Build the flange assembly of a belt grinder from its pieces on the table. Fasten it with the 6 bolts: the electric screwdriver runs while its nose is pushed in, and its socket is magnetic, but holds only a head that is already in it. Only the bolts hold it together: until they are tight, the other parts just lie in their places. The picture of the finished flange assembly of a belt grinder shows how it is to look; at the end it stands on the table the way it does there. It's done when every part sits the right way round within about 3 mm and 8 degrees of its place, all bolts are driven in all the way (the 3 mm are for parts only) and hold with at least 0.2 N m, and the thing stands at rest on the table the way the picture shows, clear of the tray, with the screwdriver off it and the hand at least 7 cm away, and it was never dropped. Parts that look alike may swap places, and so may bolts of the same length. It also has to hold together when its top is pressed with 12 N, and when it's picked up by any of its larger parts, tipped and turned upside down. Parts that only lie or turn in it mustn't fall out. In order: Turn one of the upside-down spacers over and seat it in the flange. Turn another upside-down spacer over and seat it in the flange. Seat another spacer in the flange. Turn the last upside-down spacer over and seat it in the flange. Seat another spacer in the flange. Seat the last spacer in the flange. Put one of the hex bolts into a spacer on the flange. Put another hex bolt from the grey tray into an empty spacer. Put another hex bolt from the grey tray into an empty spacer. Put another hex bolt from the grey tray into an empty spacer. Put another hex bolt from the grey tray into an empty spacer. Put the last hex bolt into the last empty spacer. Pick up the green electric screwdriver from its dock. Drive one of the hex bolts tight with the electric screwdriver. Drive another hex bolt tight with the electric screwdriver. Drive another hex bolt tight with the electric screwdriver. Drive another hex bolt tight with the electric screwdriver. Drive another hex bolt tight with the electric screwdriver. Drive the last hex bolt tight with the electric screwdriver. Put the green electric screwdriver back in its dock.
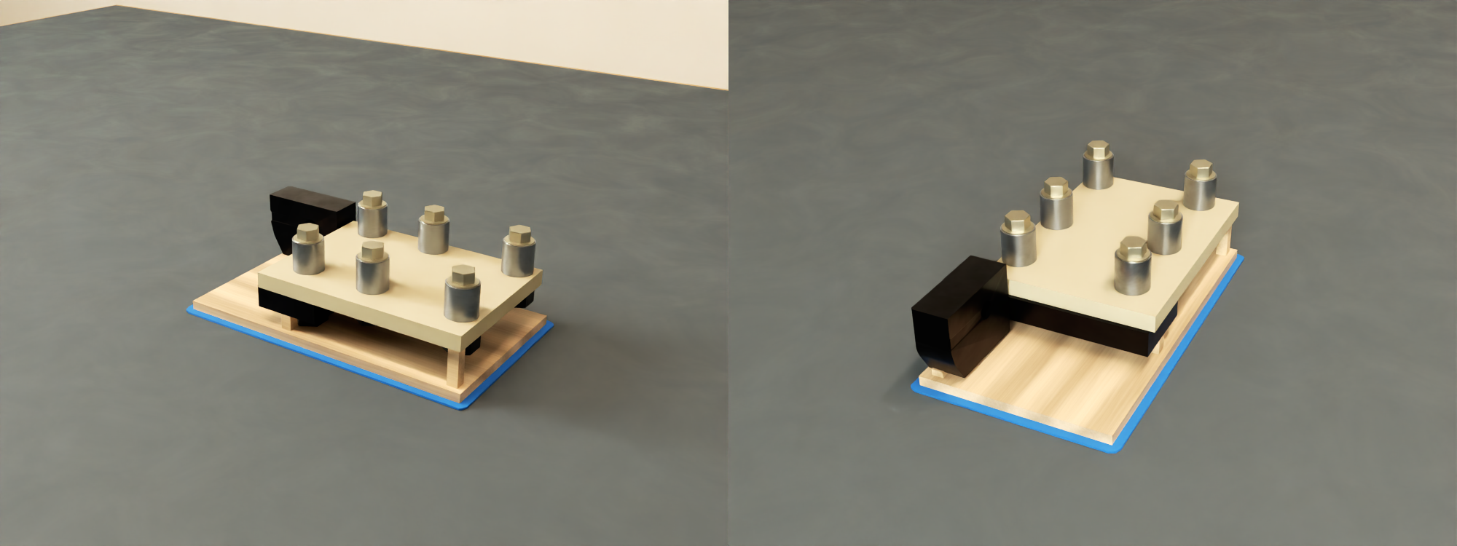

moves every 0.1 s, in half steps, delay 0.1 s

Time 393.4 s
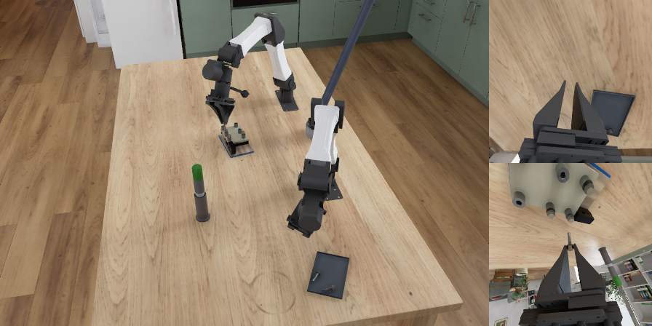C537 R470741635481587455580487441014 L540751500487598516585519451017

R490506592520522504500 L519510424482536499500
R493514576516518503500 L518510426484536497500
R494520550510512502500 L519510424484536497500
R495522524504508503500 L519510422485536495500
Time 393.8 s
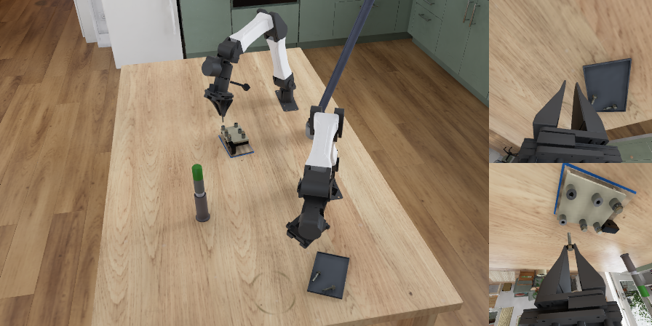C537 R468743649476591467573494432014 L542752487491599508573513432017

R497520506 L518508426485536493500
R497516504500502502500 L516508426485536493500
R498506502 L518508426485536493500
L520510428487536491500
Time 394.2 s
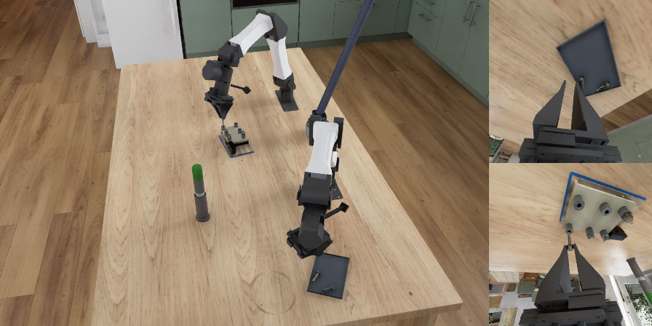C537 R468748650475591468572496431014 L546753472496600498552501414017

L520510430490534490500
L517512434490534490500
L517518444494530491500
L515524454500526490500
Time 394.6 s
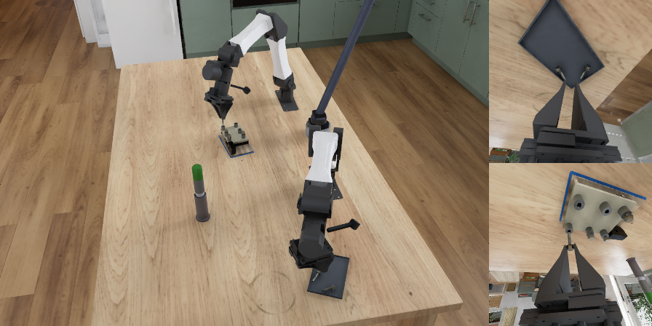C537 R468748650475591468572496431014 L548754461500600492533492406017

L512530468505518493500
L509534483511510496500
L507528495
L504520499506500499500
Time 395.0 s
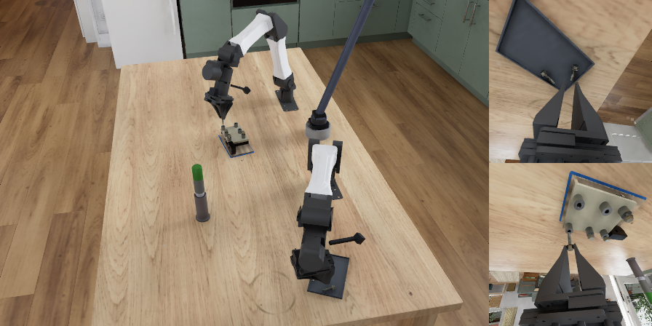C537 R468748650475591468572496431014 L549758455502600495522494403017

L506512501504500499500
hold
hold
hold
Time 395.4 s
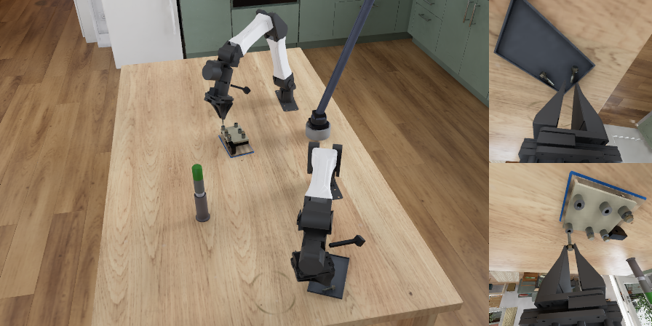C537 R468748650475591468572496431014 L549759455503600496522495403017

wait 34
R498500500 L504510499
R498504500498504500500 L504514499500500500500
R498506500498506500500 L504520499
R500508498 L506524501500500500500
R498508500 L504518501
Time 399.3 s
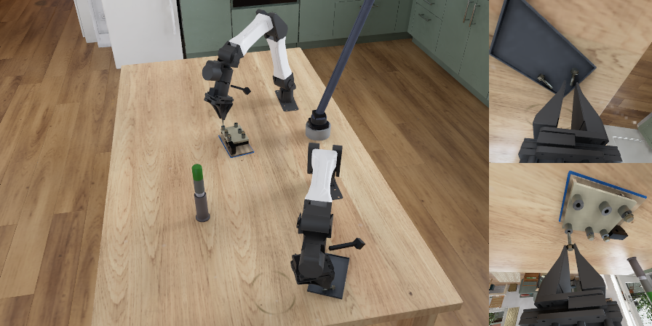C537 R468748650475591468571495429014 L550763455503600496522496403017

R498510502 L495508503
R498510500 L491500504
R500512500 L494500501
R498510500 L494500501
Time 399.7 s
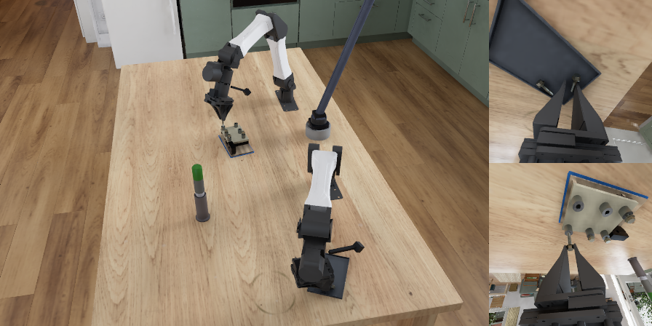C537 R468749649474591468570495429014 L549766456503600497523496403017

R498510502500502500500
hold
hold
L494498501500502500483
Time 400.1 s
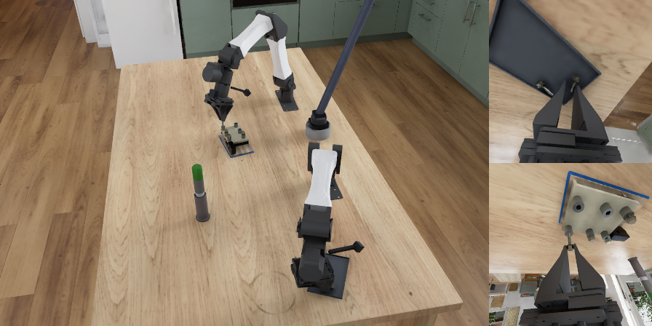C537 R468750649474591468570495429014 L549766456503600496523495403017

hold
hold
L496498499
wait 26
R500510500
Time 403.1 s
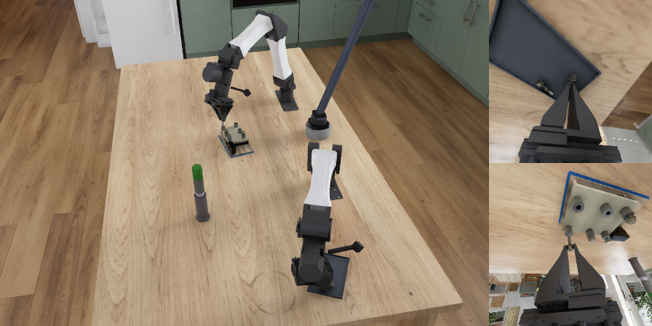C537 R468750649474591468570495429014 L549766456503600496522495403005

R500520500500500498500
R500528502
R498526502
R496524501
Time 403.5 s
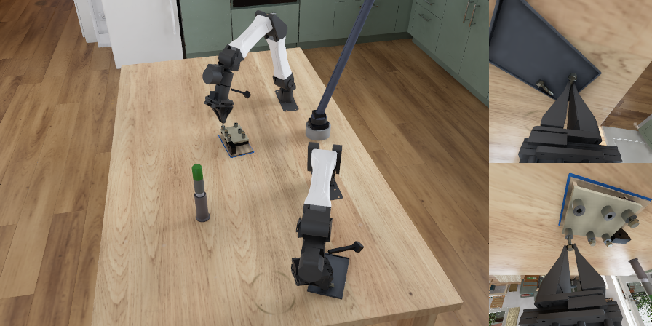C537 R468752650475591468570494429014 L549766456503600496522495403005

R498522502
R500522502
hold
R498512500500498498500
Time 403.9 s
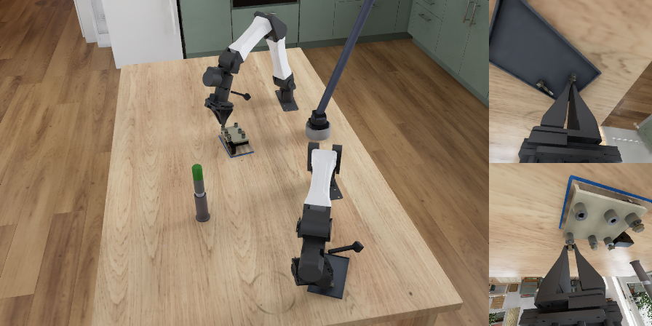C537 R468755650474591468570494429014 L549766456503600496522495403005

hold
R500508502
hold
hold
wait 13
